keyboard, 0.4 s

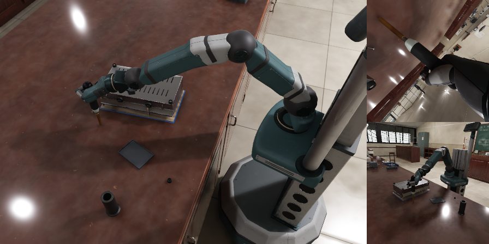R -387 767 792, -76 20 62, -60 17 -79, 0, tips 36 65 101, 20 36 72, 6 35 70. Base. Camera 944, -1 78 63, 100 1 0

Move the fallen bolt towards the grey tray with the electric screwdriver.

-
